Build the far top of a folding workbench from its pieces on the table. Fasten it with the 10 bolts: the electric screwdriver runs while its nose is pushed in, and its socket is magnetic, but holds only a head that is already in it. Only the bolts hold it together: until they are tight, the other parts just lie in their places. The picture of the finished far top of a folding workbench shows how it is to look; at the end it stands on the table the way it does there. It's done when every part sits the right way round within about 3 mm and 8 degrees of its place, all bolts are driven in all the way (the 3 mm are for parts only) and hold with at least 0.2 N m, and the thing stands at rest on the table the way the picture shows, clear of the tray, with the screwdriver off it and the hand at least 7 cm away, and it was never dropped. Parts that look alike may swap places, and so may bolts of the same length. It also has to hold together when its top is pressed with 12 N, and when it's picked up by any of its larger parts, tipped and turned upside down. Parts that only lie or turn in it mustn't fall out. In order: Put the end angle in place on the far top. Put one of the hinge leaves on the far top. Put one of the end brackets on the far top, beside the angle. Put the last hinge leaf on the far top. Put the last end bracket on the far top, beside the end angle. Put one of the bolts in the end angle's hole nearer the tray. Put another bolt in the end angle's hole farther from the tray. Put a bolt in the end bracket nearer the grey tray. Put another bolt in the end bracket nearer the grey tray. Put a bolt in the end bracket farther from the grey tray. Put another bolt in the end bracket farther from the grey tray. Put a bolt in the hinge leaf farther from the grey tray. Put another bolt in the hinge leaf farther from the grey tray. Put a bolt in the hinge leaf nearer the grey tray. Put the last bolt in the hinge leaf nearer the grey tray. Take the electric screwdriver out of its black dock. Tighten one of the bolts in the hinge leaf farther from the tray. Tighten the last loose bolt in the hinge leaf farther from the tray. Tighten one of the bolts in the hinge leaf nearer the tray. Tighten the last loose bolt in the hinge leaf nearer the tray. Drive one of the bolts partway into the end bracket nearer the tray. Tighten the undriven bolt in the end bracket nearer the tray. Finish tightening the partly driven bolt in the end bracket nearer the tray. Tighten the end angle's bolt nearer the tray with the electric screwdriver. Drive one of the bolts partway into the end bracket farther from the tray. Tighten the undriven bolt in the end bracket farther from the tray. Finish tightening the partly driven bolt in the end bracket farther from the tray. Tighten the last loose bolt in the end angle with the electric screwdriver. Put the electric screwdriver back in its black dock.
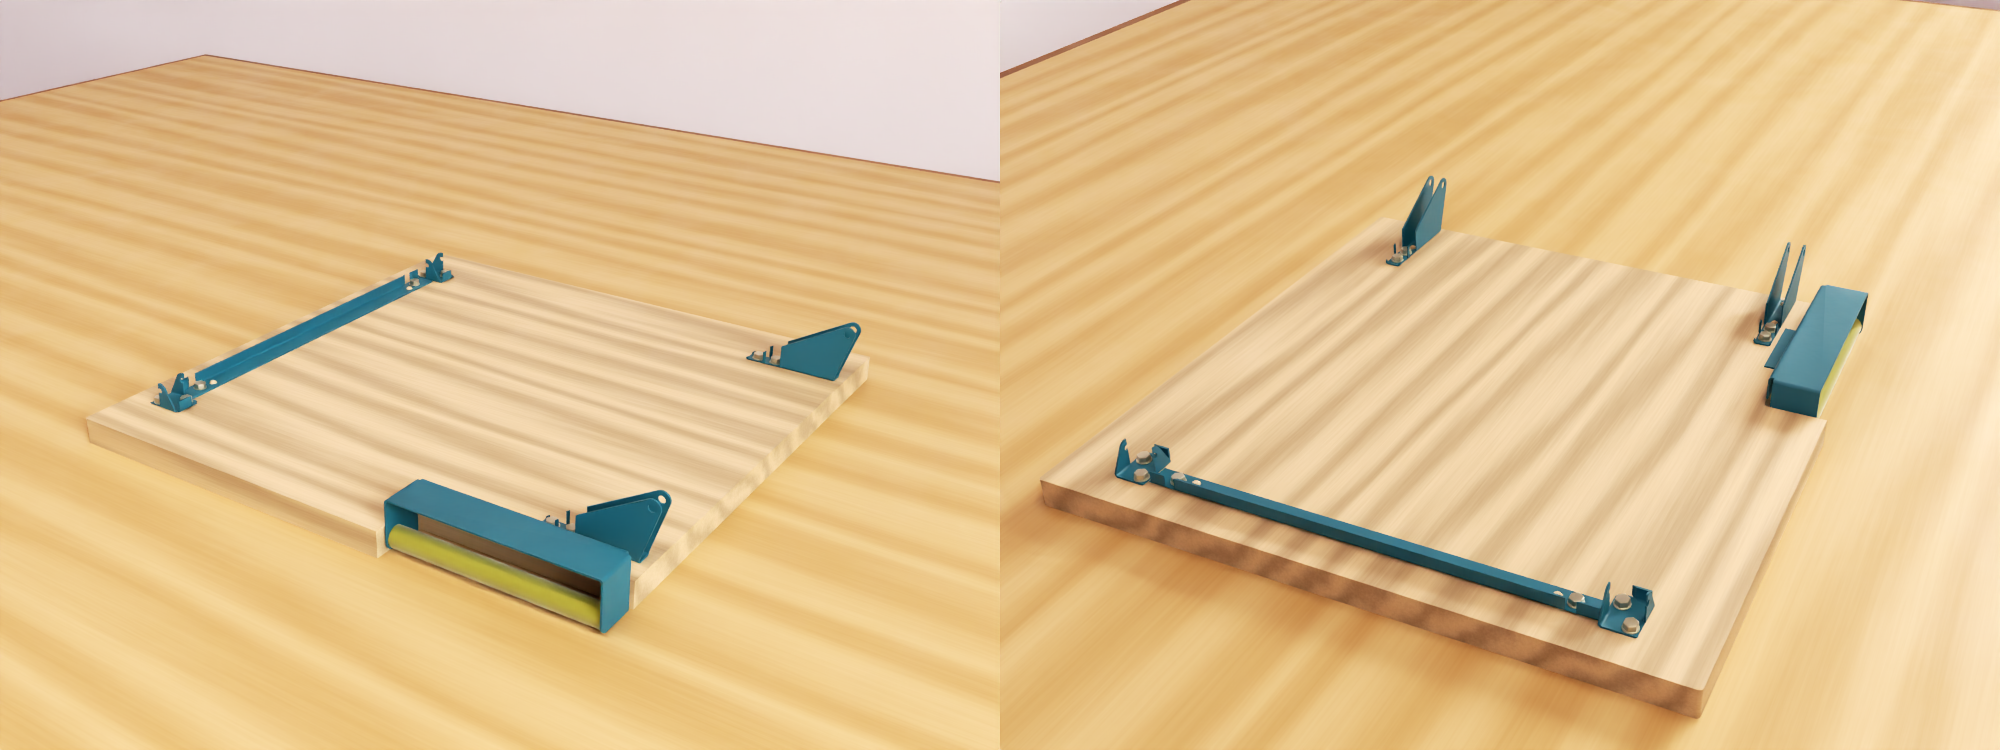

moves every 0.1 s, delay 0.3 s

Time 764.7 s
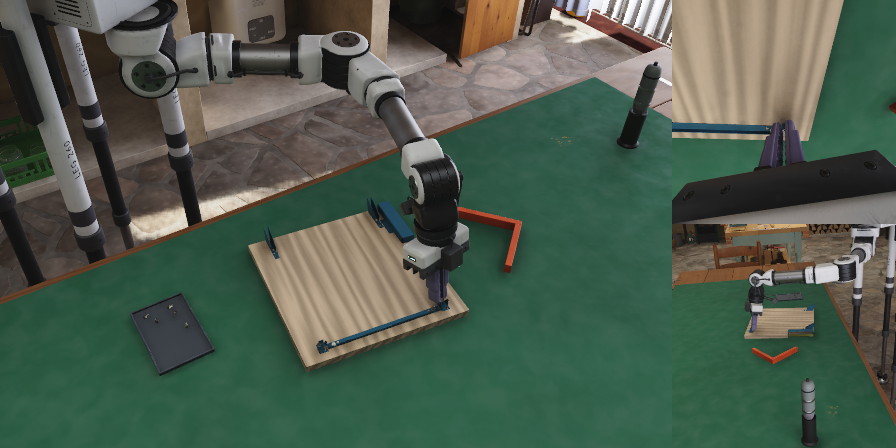C542 R545717440511598487576500565006e505652532

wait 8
R500502500
R500504500
hold
hold
hold
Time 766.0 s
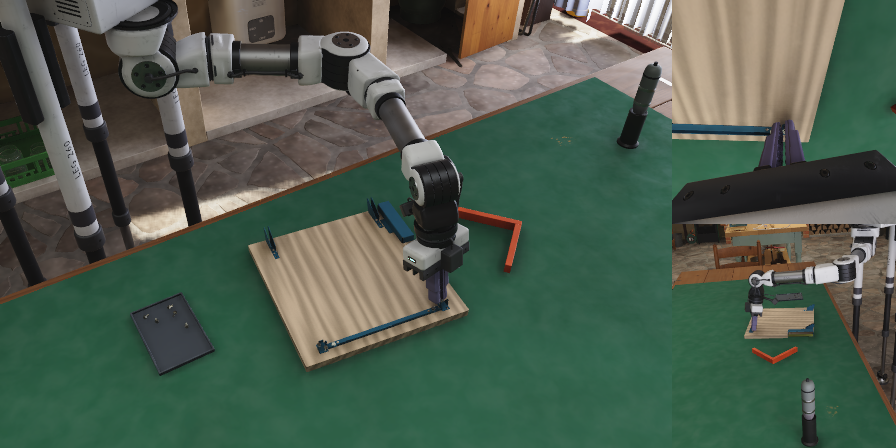C542 R545718440511599487576500565006e505653531

hold
hold
hold
hold
hold
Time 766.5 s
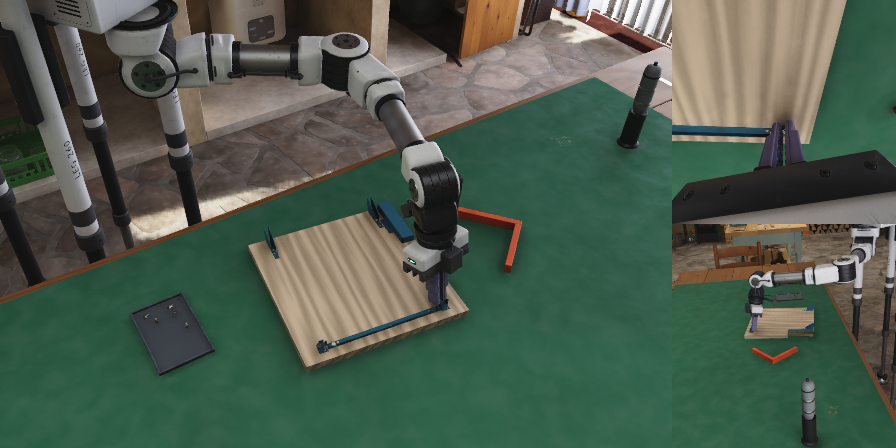C542 R545719440511599487576500565006e505653531

hold
hold
R500500500500500500514
R500500500500500500505
hold
hold
R500500500500500500497
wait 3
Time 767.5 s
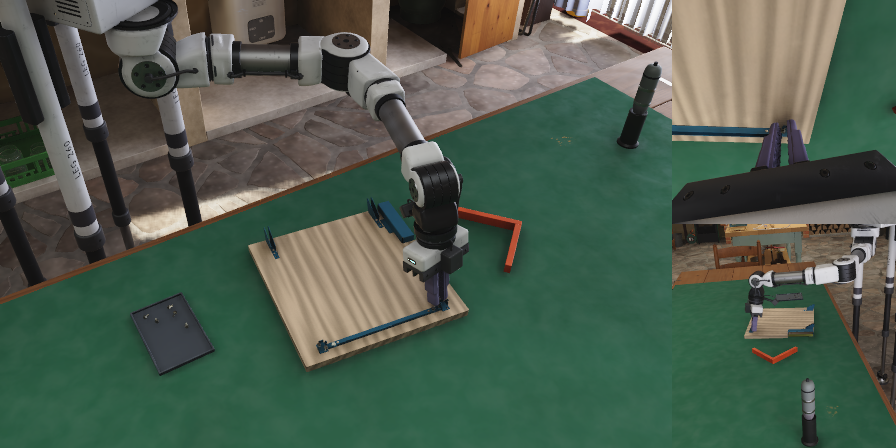C542 R545718440511599487576500565011e505653531

hold
R500500500500500500497
hold
hold
R500500500500500500497
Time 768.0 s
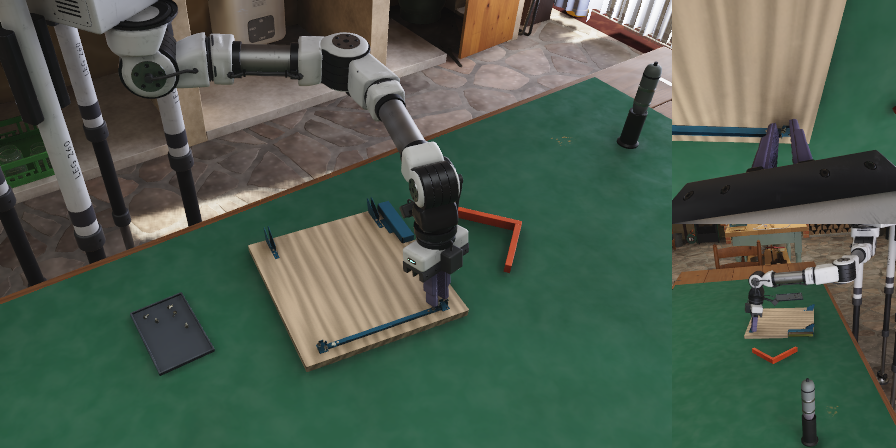C542 R545719440511599487576500565017e505653531

hold
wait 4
R500498500
R501493499
R502487498
R502484497
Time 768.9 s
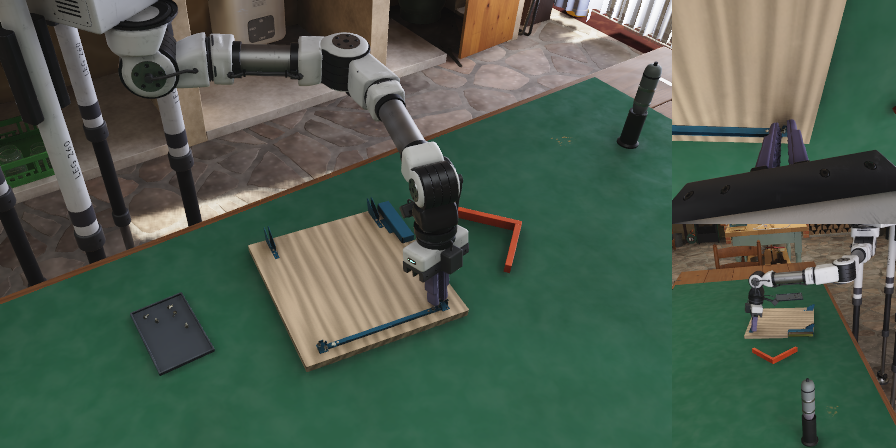C542 R545718440511599487576500565011e505653531

R502485497
R502491498
hold
hold
hold
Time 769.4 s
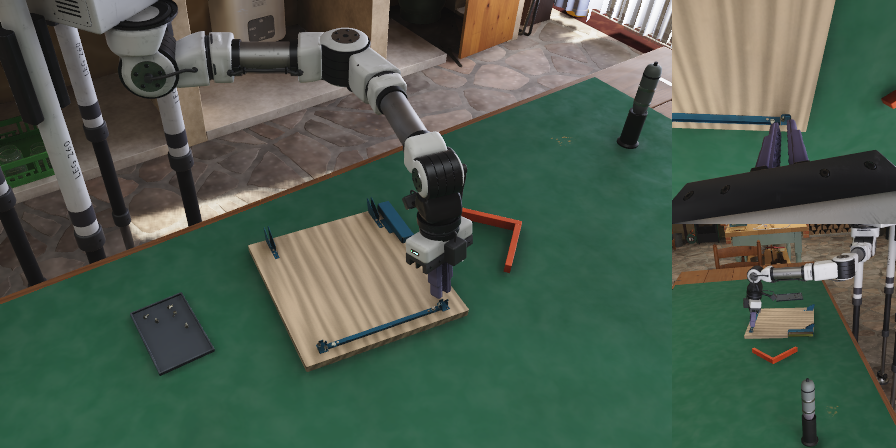C542 R546712439511598487576500565011e505650530

hold
hold
hold
hold
hold
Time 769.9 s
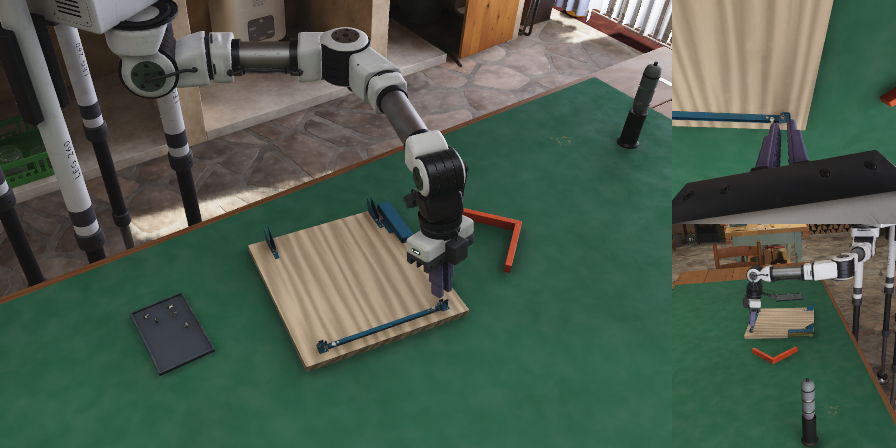C542 R546712439511599487576500565011e505650530

hold
hold
hold
hold
hold
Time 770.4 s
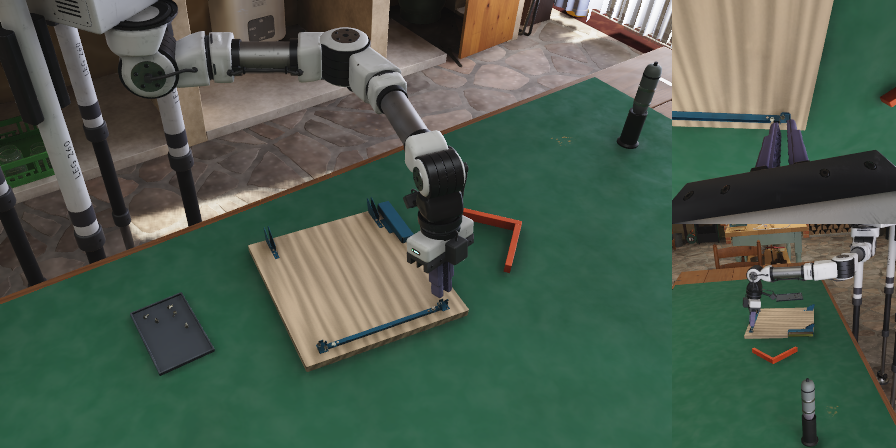C542 R546712439511599487576500565011e505650530

hold
hold
hold
hold
hold
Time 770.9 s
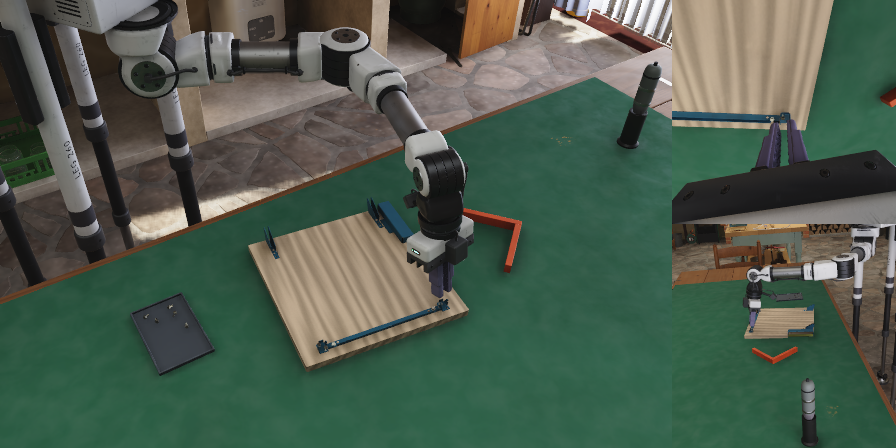C542 R546712439511599487576500565011e505650530

hold
hold
hold
hold
hold
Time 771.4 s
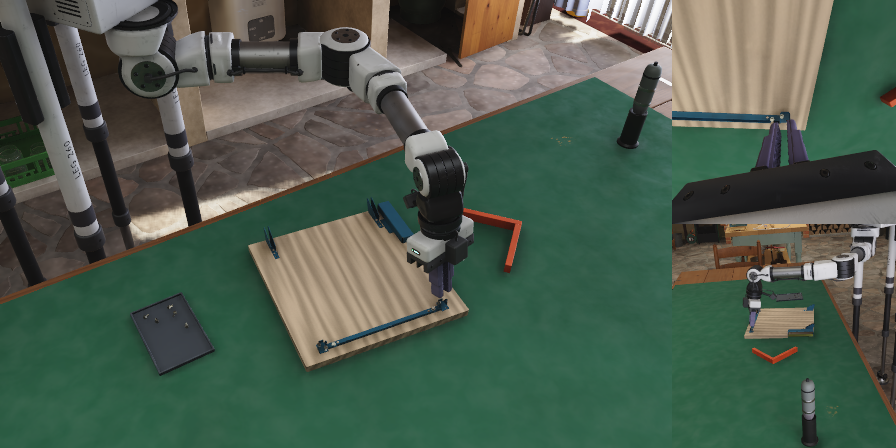C542 R546712439511599487576500565011e505650530

hold
hold
hold
hold
hold
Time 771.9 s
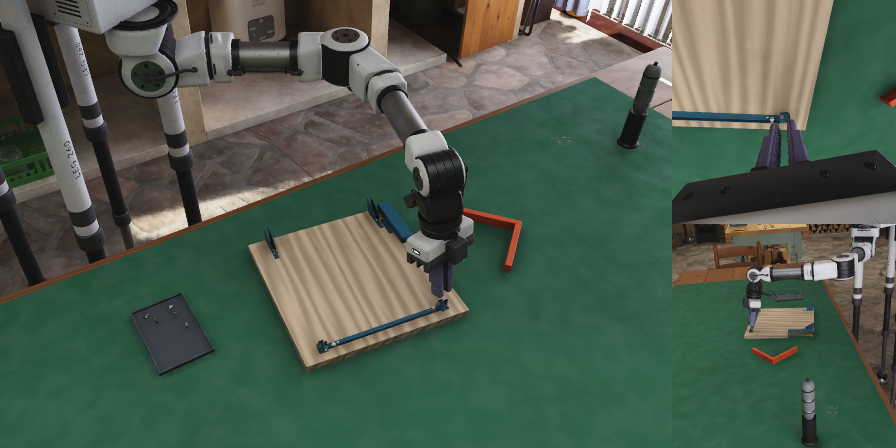C542 R546712439511599487576500565011e505650530

hold
hold
hold
hold
hold
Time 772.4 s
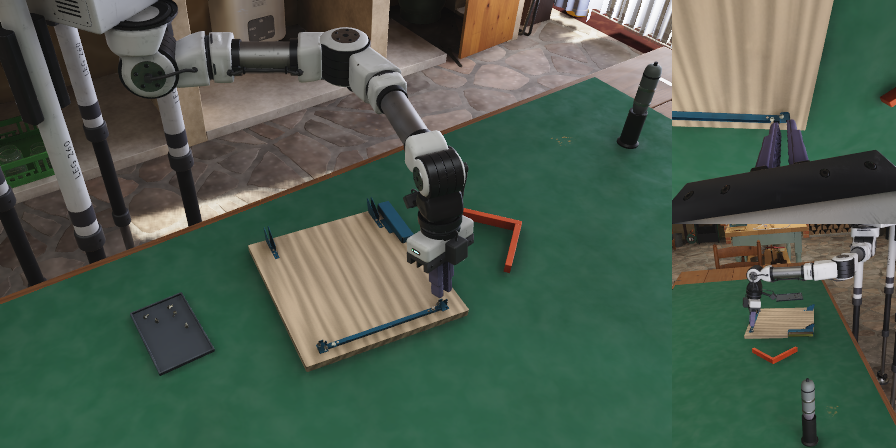C542 R546712439511599487576500565011e505650530

hold
hold
hold
hold
hold
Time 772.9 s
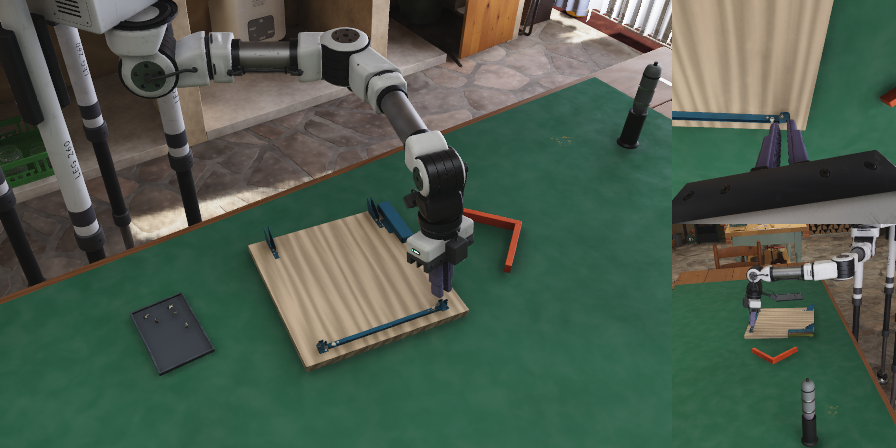C542 R546712439511599487576500565011e505650530

hold
hold
hold
hold
hold
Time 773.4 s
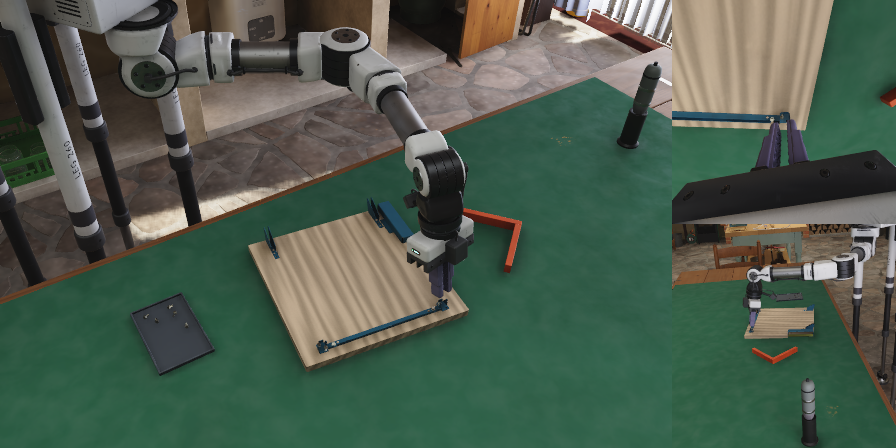C542 R546712439511599487576500565011e505650530

hold
hold
hold
hold
hold
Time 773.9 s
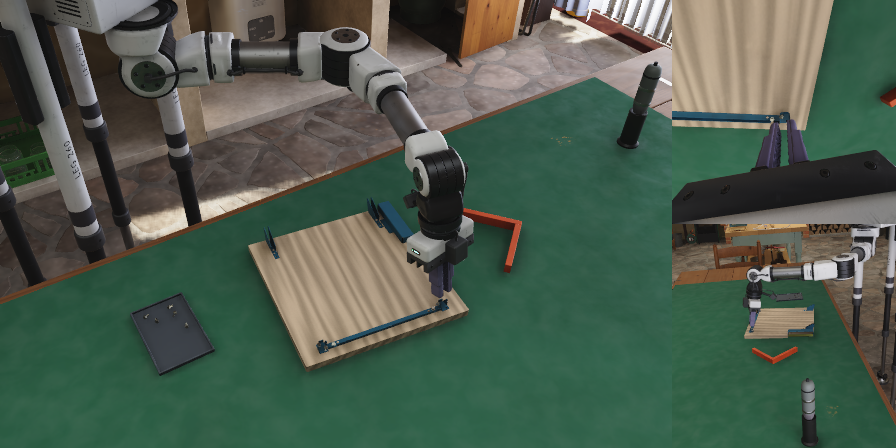C542 R546712439511599487576500565011e505650530

hold
hold
hold
hold
hold
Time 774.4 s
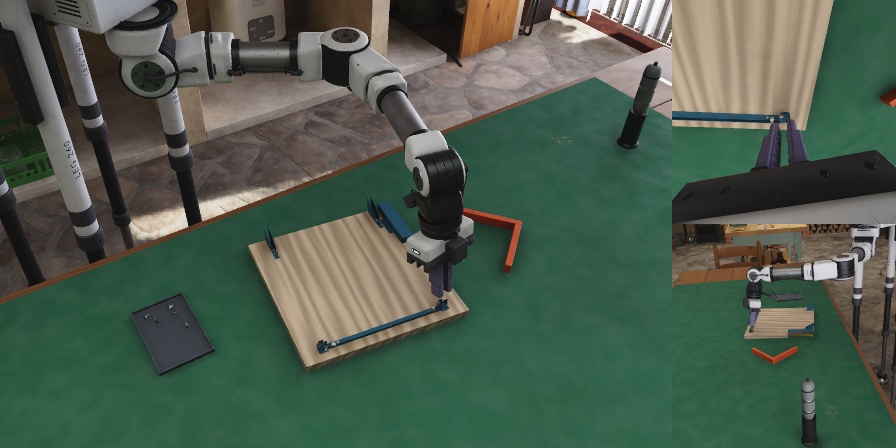C542 R546712439511599487576500565011e505650530

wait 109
R499499499500500500507
R496496499
R490492499501500501500
R481489499504501502500
R471488497507502503500
R461490496510502505500
R453494496513503506500
R448497495515503507500
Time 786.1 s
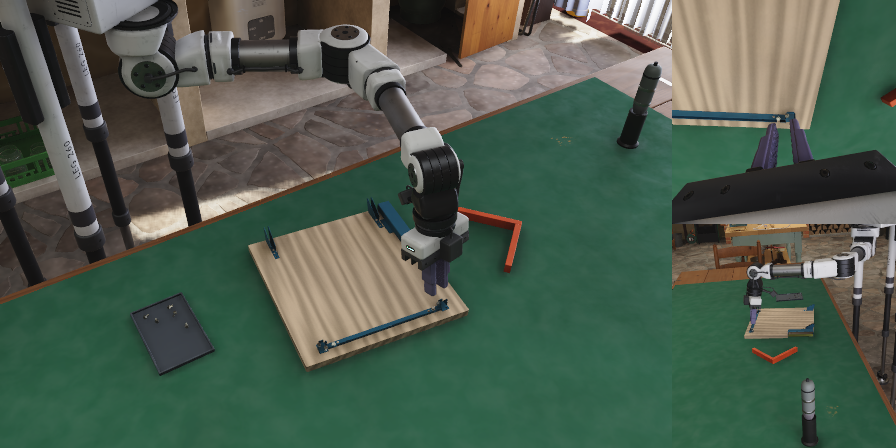C542 R542709439510599489576500565018e505648530

R446499495516504508500
R446499495516504509500
R446499496516504510500
R446499496516503510500
R446498496516503510500e493491463
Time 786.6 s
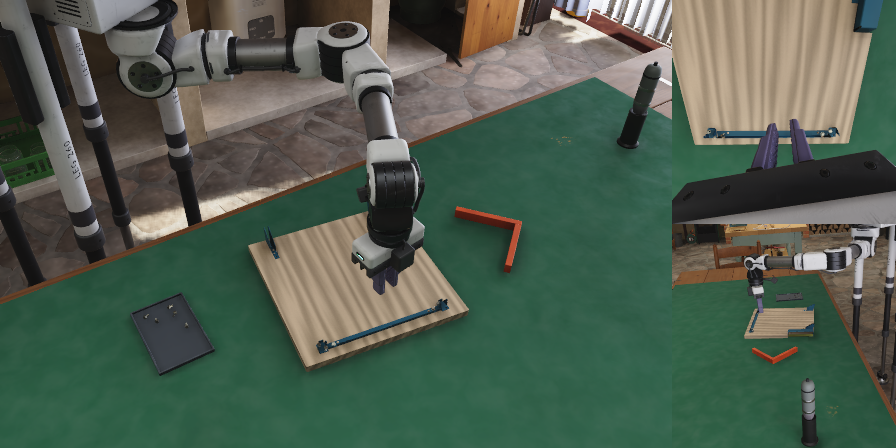C542 R519706437500599511580494560018e505642519

R446498495516503510500e489482461
R446497495516503510500e487481460
R446498495516503510500e485486460
R447497495515503510500e482486459
R447498495515503510500e481494461
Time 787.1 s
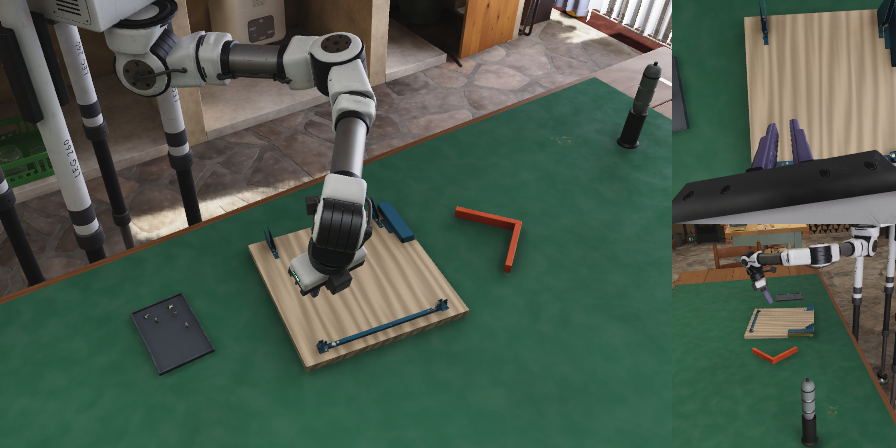C542 R491705435486591538585491553018e501638502

R446497494515503511500e479498461
R446496494515502511500e479503462
R447497494514502511500
R448498495514502511500
R450501495513502510500e481522470
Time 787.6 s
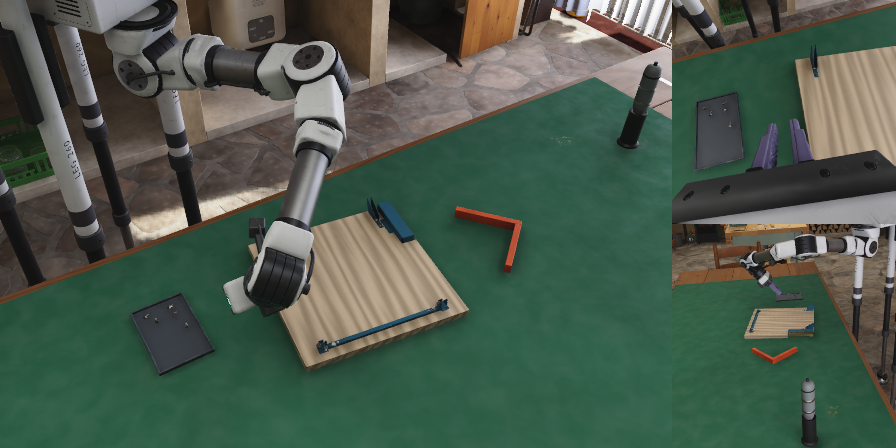C542 R464704432474574562589493546018e492634481

R456506494511501508500
R462512495508501506500
R470519496505500504500
R476524497503500502500
R482525498e490515490
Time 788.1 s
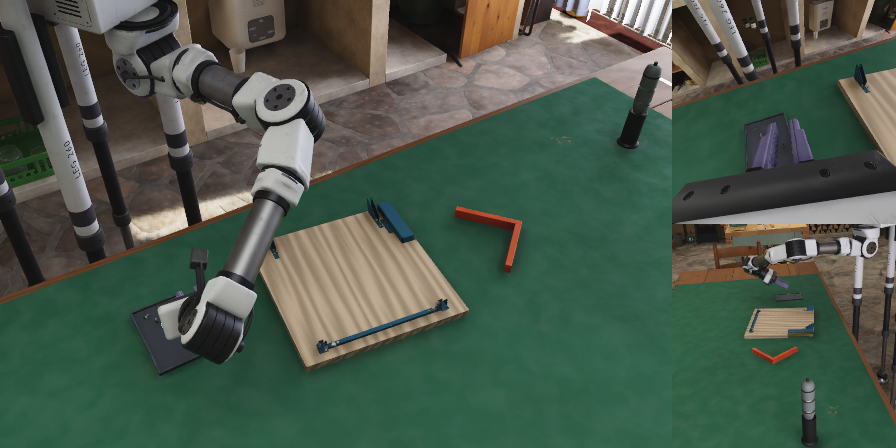C542 R438704429466552578591498541018e482642465

R486522498
R491515498
R494510499
hold
hold
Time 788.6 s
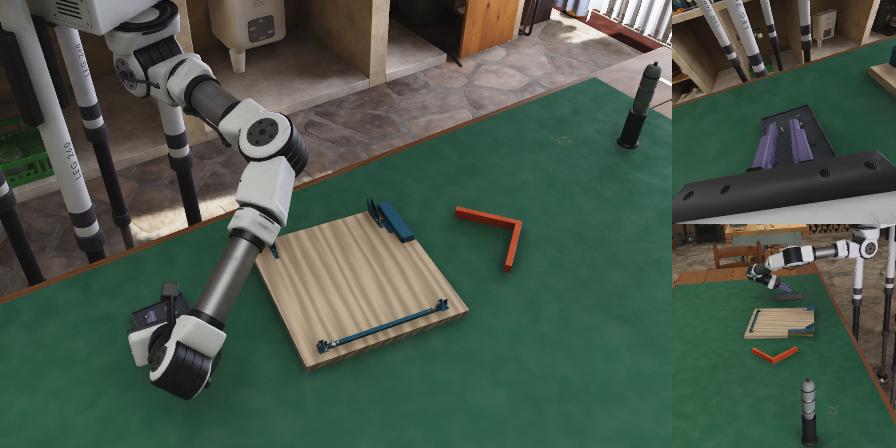C542 R427715428464546581591499541018e476652458

hold
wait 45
R500500500500500500496
R499501501
R499501503
R498502505500499500500
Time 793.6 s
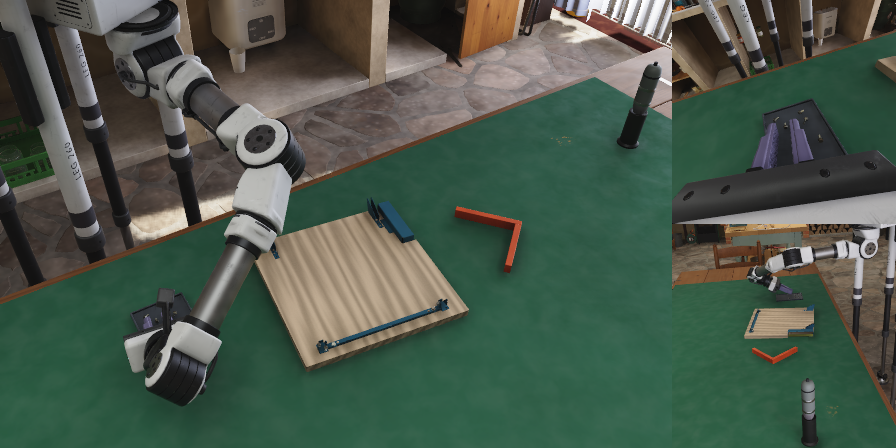C542 R425717428464547581591499541018e475654458

R497502507500498500500
R496503507
R497504505
R498504503
R500504502500499500500
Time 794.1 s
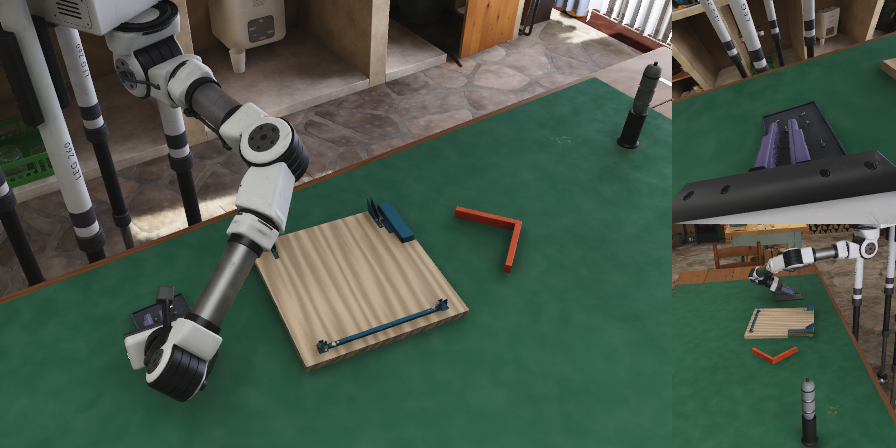C542 R424718430463547580590499543014e477654459

R500504501
R500503500
hold
hold
hold
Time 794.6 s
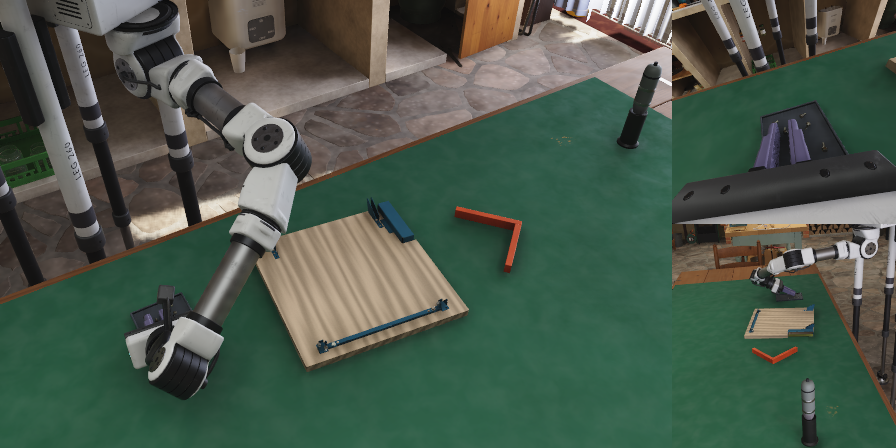C542 R424720431462547580590499543014e478655460

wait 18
R500500500500500500497
hold
hold
hold
R500500500500500500497
hold
R500500500500500500497
hold
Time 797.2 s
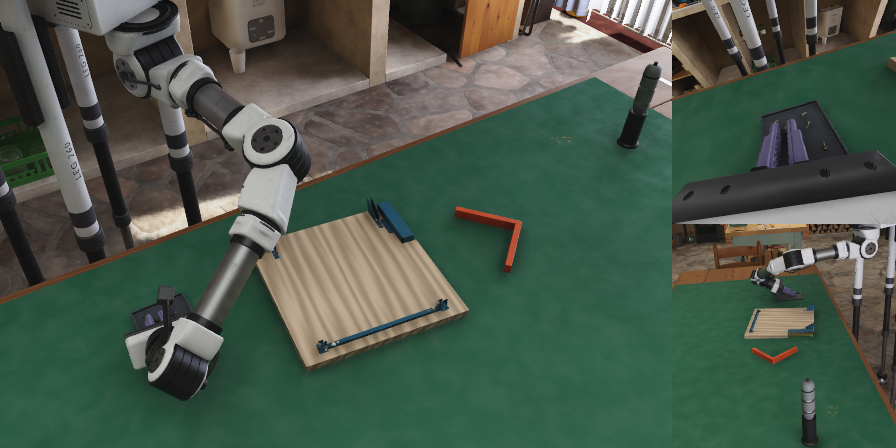C542 R423720431462547580590499543011e478655460

hold
R500500500500500500508
hold
hold
hold
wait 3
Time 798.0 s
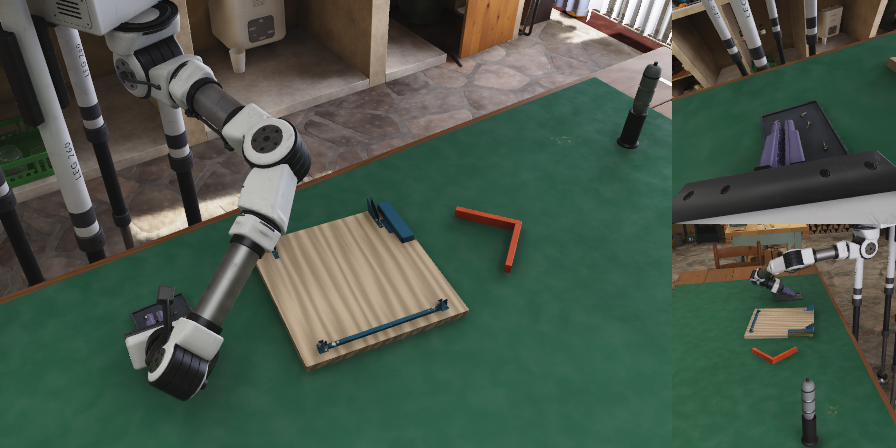C542 R423720431462547580590499543005e478655460

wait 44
R500499500
R500497500
R500492500
R500486500
R500481500
R501478500e502485502
R501479500
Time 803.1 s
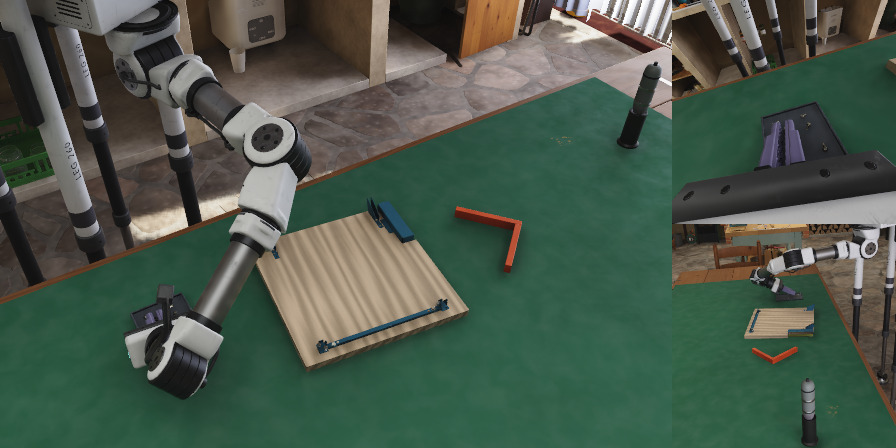C542 R423719431462547580590499543006e478654460

R500484500
R500491501
R500495500
hold
hold
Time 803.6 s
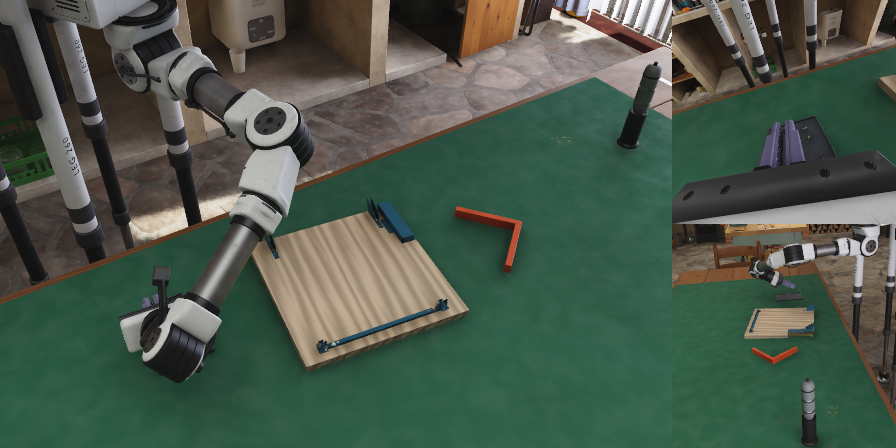C542 R424710431462547580590499543006e479648461

hold
B501501497
B503507486
B507515469
B511523451
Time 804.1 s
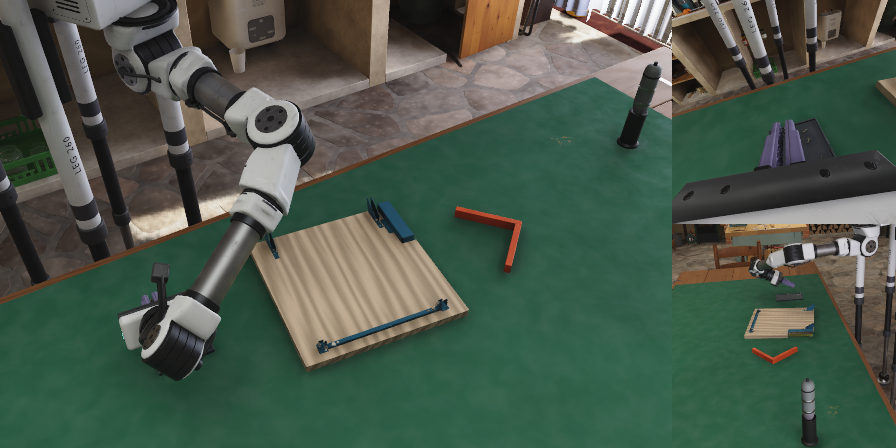C542 R424708431462547580590499543006e479648462

B514527440
B515529436
B514528440
B512523450
B508516466
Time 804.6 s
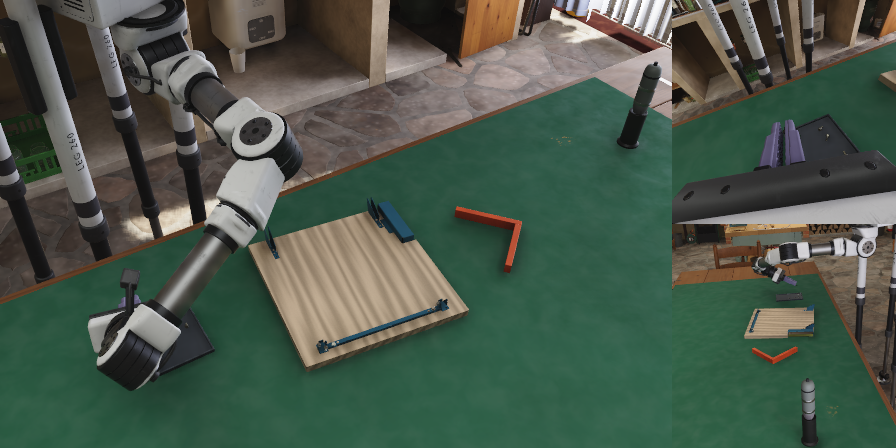C542 R414708429474547584595499530006e475648453

B504507484
hold
hold
hold
hold
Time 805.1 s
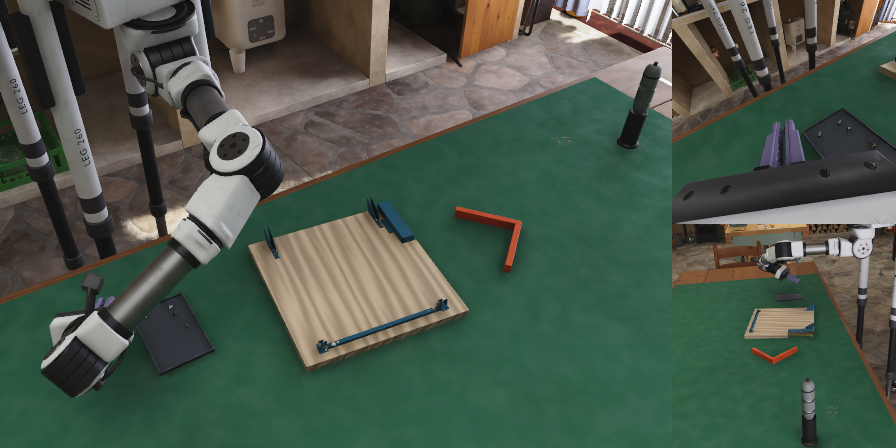C542 R406708429485547587599499517006e468648443

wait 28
R501498500
R504495500500500499500
R509491501500498497500
R517489502499496493500
R525489502499493488500
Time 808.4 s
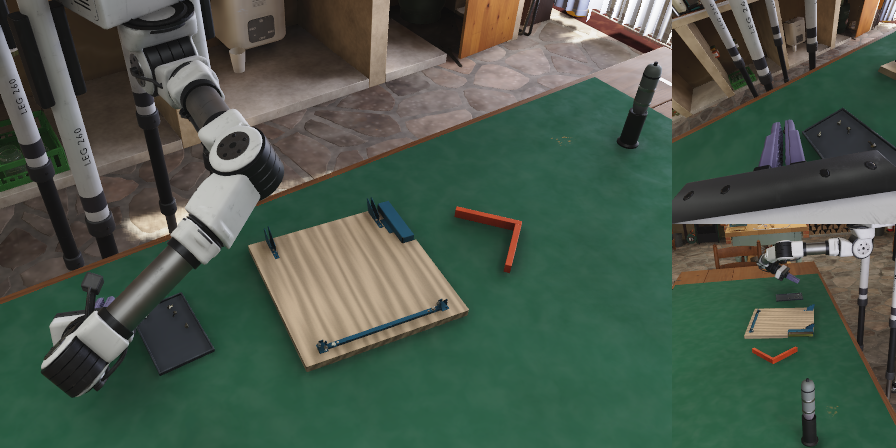C542 R406708429485547587598499517006e468647443

R532491502499490482500
R537494503498486478500e517469516
R540498503498483475500
R541500503498482473500
R541502503498481473500
